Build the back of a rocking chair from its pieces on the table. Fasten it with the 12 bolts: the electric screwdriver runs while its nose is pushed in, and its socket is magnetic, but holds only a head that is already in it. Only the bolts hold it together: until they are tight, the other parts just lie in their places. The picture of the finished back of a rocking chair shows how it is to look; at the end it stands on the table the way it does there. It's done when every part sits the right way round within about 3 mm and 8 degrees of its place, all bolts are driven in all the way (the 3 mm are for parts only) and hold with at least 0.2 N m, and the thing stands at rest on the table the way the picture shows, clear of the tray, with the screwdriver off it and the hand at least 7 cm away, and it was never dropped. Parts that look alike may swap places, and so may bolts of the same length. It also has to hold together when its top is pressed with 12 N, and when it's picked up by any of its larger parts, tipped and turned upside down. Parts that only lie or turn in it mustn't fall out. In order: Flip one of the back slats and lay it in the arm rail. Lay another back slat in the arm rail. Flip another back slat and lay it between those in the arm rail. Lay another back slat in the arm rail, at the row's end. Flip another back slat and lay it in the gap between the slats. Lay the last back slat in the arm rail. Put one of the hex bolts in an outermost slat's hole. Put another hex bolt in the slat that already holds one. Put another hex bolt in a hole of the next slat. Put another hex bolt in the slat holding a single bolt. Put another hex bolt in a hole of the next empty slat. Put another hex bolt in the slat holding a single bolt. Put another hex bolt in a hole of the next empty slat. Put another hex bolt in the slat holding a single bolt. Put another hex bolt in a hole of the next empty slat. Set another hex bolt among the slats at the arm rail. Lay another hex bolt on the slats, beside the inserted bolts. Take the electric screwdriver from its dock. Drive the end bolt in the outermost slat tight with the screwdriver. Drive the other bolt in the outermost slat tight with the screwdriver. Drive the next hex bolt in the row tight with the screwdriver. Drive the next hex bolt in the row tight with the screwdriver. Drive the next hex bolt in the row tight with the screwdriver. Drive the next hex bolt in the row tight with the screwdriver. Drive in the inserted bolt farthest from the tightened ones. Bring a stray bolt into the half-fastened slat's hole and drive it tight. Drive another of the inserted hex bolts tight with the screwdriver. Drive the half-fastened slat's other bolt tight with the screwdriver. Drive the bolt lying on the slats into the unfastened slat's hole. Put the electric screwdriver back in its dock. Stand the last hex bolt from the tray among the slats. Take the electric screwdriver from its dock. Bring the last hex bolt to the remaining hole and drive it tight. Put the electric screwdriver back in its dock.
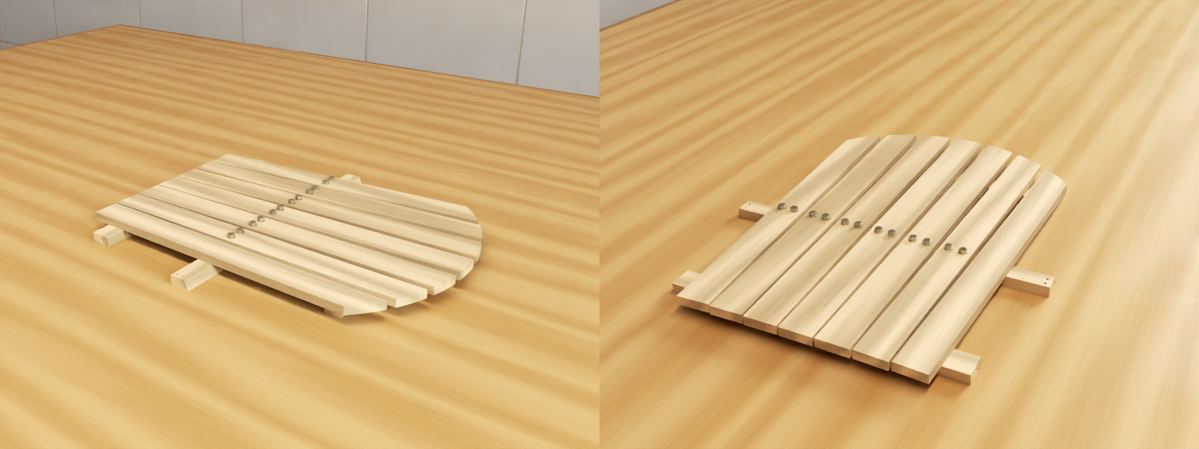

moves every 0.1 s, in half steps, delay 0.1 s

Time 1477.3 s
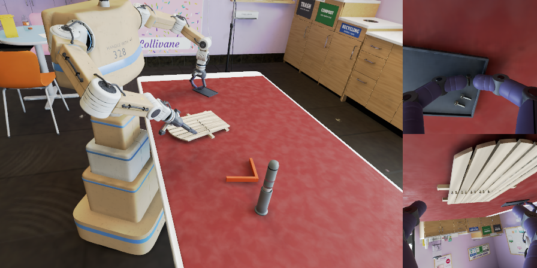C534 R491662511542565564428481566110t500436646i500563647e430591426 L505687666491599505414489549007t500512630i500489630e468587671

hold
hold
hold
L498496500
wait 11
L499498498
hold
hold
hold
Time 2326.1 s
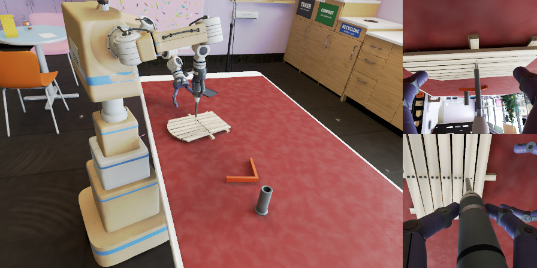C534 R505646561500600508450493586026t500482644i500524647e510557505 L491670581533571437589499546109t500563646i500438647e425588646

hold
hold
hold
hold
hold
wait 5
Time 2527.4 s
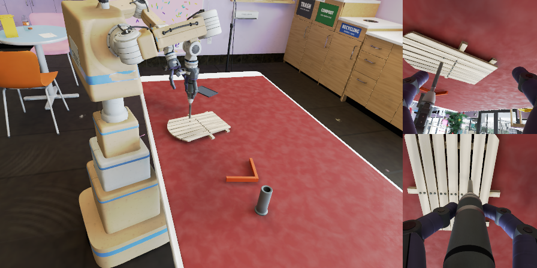C534 R496646555502600500450501587026t500479645i500521646e507552509 L482654597537581455561515578108t500563646i500438646e418567656

L535566435493548469500
L525550451496536476500
L517532467499524481500
L507514481499512489500
L502504492
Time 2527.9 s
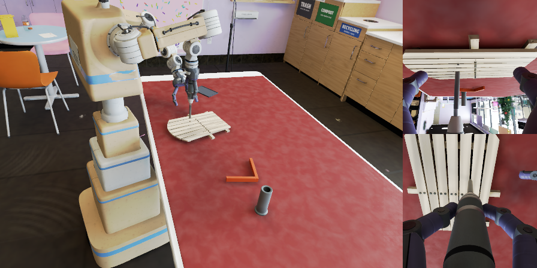C534 R496646555501600500450501586026t500479645i500521646e508552509 L491670581533571438588501548109t500563646i500438646e427583644

hold
hold
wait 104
R499498498
R499504498
R499510498
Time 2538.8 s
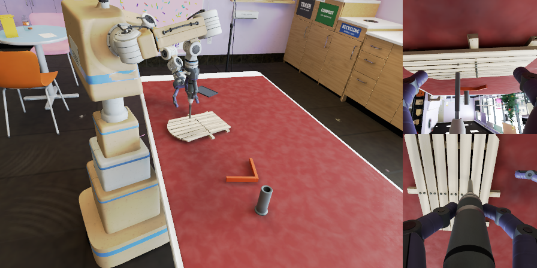C534 R496646555501600500450501586026t500479645i500521646e508552509 L491671581533570437589500546109t500563646i500438646e428585644

R499512498
R499506498
hold
R498496500
hold
hold
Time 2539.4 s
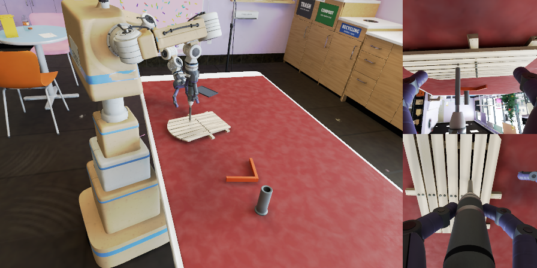C534 R496649555501600500450501586026t500479645i500521646e508554509 L491671580533570437589500546109t500563646i500438646e428585644

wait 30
R499498498
R499500498
R498502500
R498502500
R497502497
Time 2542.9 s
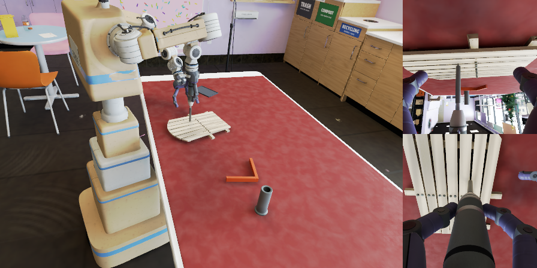C534 R496650555501600500450501586026t500479645i500521646e508555509 L491671580533570437589500546109t500563646i500438646e428585644

R497502497
R499502498
R498502500
R498502500
hold
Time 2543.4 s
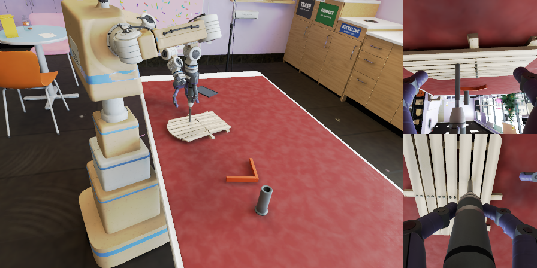C534 R496651555501600500450501586026t500479645i500521646e508556509 L491671580533570437589500546109t500563646i500438646e428585644

R499502498
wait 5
R499502498
hold
hold
hold
hold
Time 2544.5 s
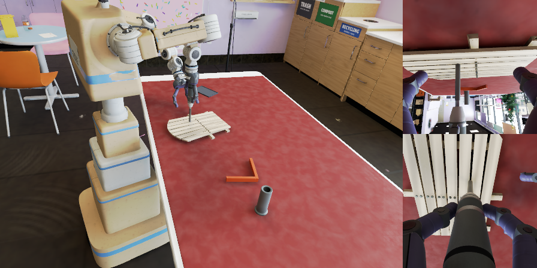C534 R496652555501600500450501586026t500479645i500521646e508556510 L491671581533570437589500546109t500563646i500438646e428585644

hold
hold
hold
hold
Re514578487
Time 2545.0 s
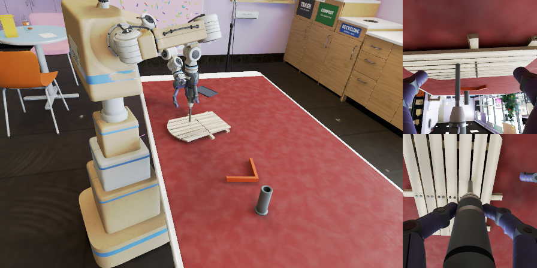C534 R496652555501600500450501586026t500479645i500521646e508556510 L491671581533570437589500546109t500563646i500438646e428585644

hold
hold
hold
R496502499
L496498499
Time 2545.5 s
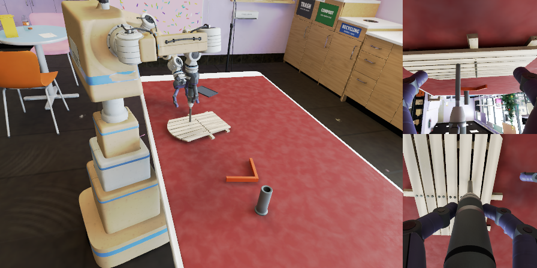C534 R496652555501600500450501586026t500479645i500521646e510565508 L491671581533570437589500546109t500563646i500438646e428585644

hold
hold
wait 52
R499500498
R499498498e500492502
R497496497
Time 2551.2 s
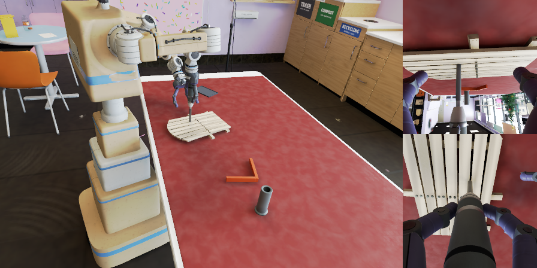C534 R496652555502600500450501586026t500479645i500521646e510565508 L491671581533570437589500546109t500563646i500438646e427585644

R497494497e497486503
R497492497 Le502504500
R498490500e497480503 L499496498500500498500
R496488499 L496500499
R498482500e495476503
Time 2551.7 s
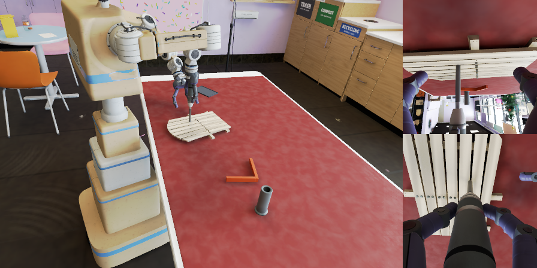C534 R496651555501600500450501586026t500479645i500521646e509562508 L491671581533570437589500546109t500563646i500438646e427585644

R497486497
R499484498e495480503
R498482500
R498484500e493478502
R499488498
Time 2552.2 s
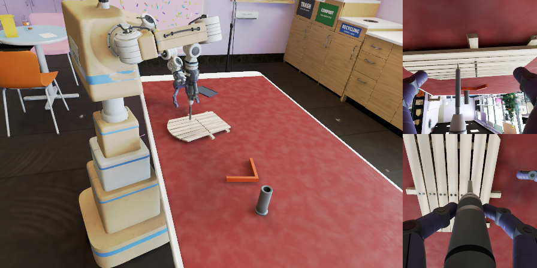C534 R496647555502600500450501586026t500479645i500521646e509557508 L491670581534570437589499546109t500563646i500438646e427585644

hold
hold
hold
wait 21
R498496500
R501496504
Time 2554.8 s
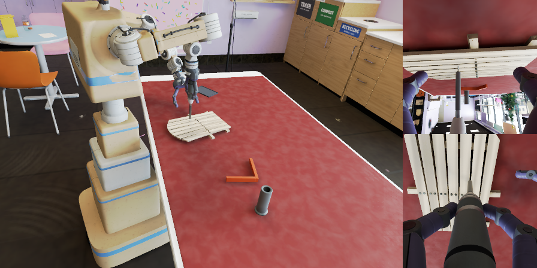C534 R496646555501600500450501586026t500479645i500521646e508555508 L491671581534570437589499546109t500563646i500438646e427585645

R506496510
R513494516
R517492523
R520494528502500500500
R520494528
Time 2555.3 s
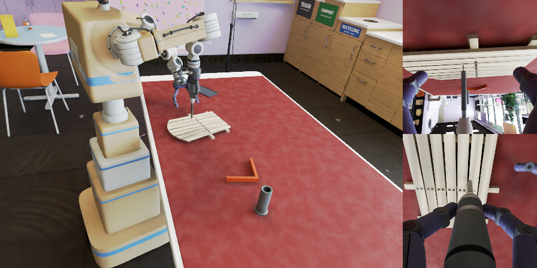C534 R499646559501600500450501586026t500479645i500521646e507555510 L491671581534570437589499546109t500563646i500438646e427585645

R515496520
R511498515
R504500507
R501498502500500500500
R498498500
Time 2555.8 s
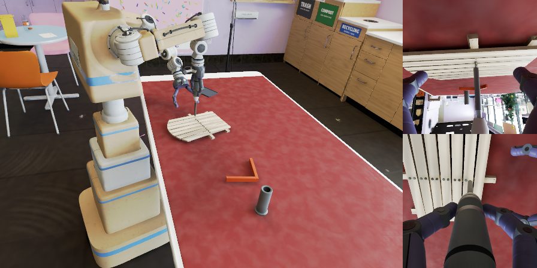C534 R503647564501600500450500586026t500479645i500521646e505556514 L491671581534570437589499546109t500563646i500438646e427585645

hold
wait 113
R499496498
R499498498
R499500498
hold
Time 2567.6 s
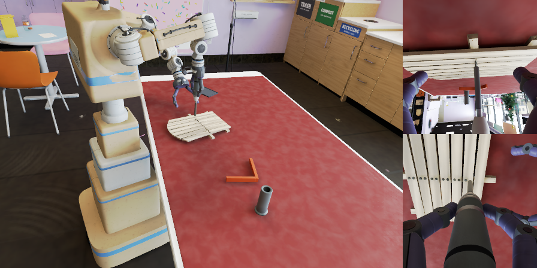C534 R503647564500600500450500586026t500479645i500521646e505556514 L491671581534570437589499546109t500563646i500438646e427585645

R499498498
R498500500
R498500500
R499500498
R499500498
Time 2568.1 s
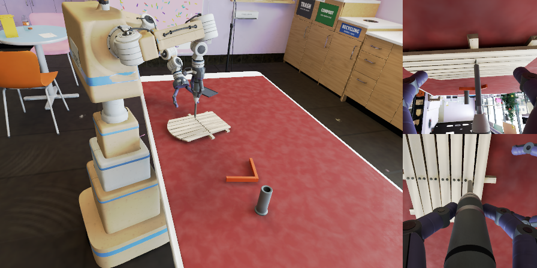C534 R503648565500600500450500586026t500479645i500521646e505557515 L491671581534570437589499546109t500563646i500438646e427585645

R499500498
hold
hold
hold
hold
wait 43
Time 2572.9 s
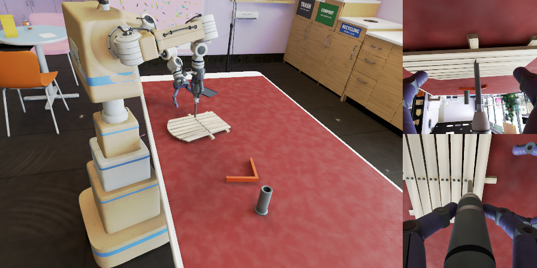C534 R503649565500600500450500586026t500479645i500521646e505557515 L491671581534570437589499546109t500563646i500438646e427585645

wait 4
R497500497
R497506497
R499508498
R499510498
R499510498
hold
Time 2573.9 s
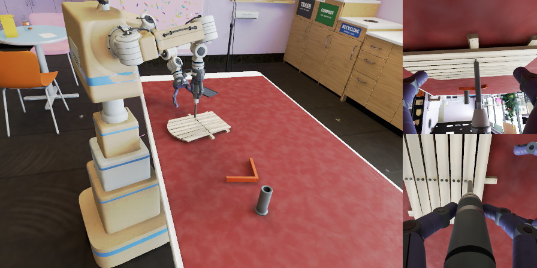C534 R503651565500600500450500586026t500479645i500521646e505558515 L491671581534570437589499546109t500563646i500438646e427585645

R499506498
R499508498
hold
R497508495
hold
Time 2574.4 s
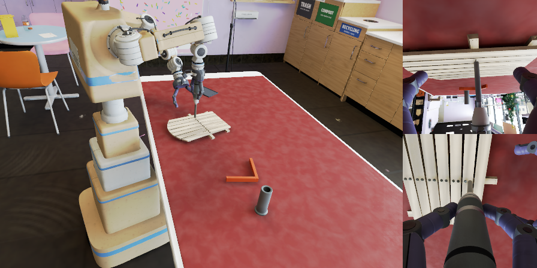C534 R503651565500600500450500586026t500479645i500521646e505559515 L491671581534570437589499546109t500563646i500438646e427585644

R499510498
hold
hold
hold
hold
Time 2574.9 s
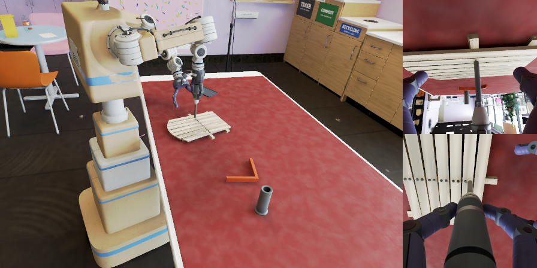C534 R503651565500600500450500586026t500479645i500521646e505559515 L491671581534570437589499546109t500563646i500438646e427585644

hold
R497510495
hold
hold
hold
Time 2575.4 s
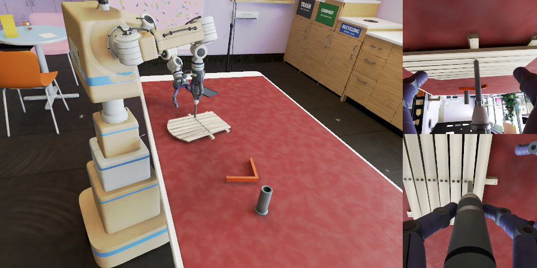C534 R503651565500600500450500586026t500479645i500521646e505559515 L491671581534570437589499546109t500563646i500438646e427585644

R499510498
hold
hold
hold
hold
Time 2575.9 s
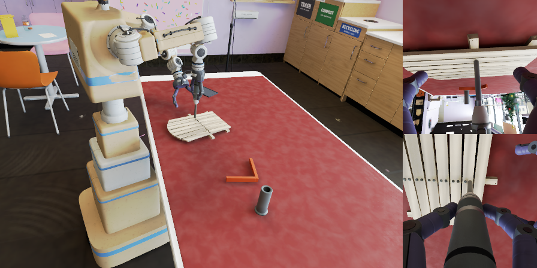C534 R503652565500600500450500586026t500479645i500521646e505559515 L491671581534570437589499546109t500563646i500438646e427585644

hold
R497510495
hold
hold
R499510498
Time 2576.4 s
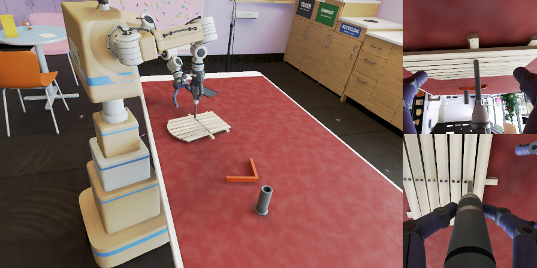C534 R503652565501600500450500586026t500479645i500521646e505559515 L491671581534570437589499546109t500563646i500438646e427585644

hold
hold
hold
hold
hold
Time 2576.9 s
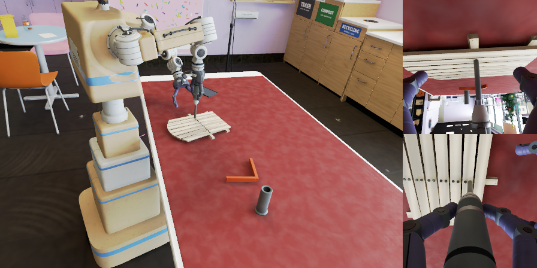C534 R503652565500600500450500586026t500479645i500521646e505560515 L491671581534570437589499546109t500563646i500438646e427585644

hold
R499510496
hold
hold
hold
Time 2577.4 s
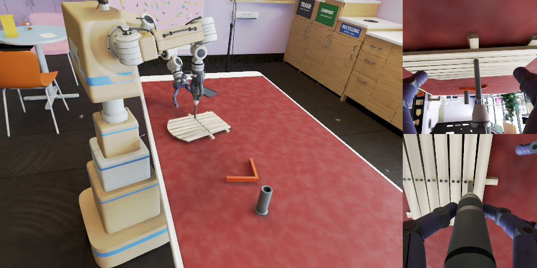C534 R503652565500600500449500586026t500479645i500521646e505560515 L491671581534570437589499546109t500563646i500438646e427585644

hold
hold
hold
R497510497
hold
hold
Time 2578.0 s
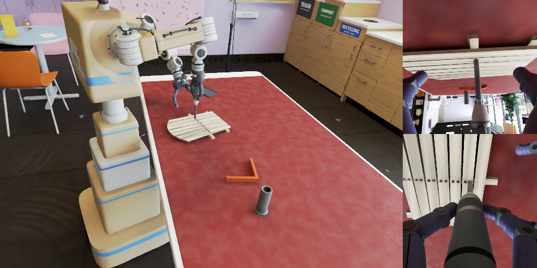C534 R503652565500600500450500586026t500479645i500521646e505560515 L491671581534570437589499546109t500563646i500438646e427585644

Re511598490
hold
hold
hold
hold
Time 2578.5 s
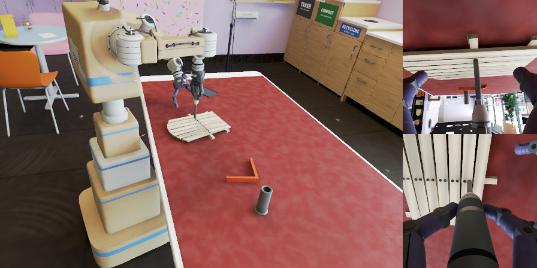C534 R503652565501600501449500586025t500479645i500521646e507571514 L491671581534570437589499546109t500563646i500438646e427585645

hold
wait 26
R500506494
R500500494
R502498490501500502500e507492489
R504500483507500504500 Le500502498
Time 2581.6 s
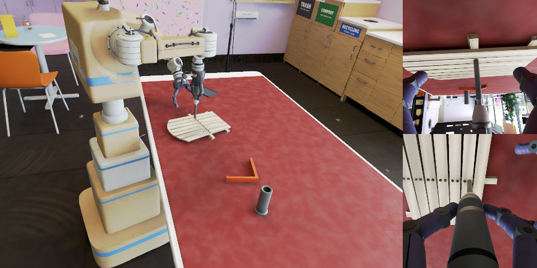C534 R503652565500600501449499586026t500479645i500521646e507571514 L491671581534570437589499546109t500563646i500438646e427585645

R508500475513500507500
R511500472518500511500e529496435
R514508469519500513500e526500428
R514506469519500513500e522498429 Le502502499
R514508469520500511500
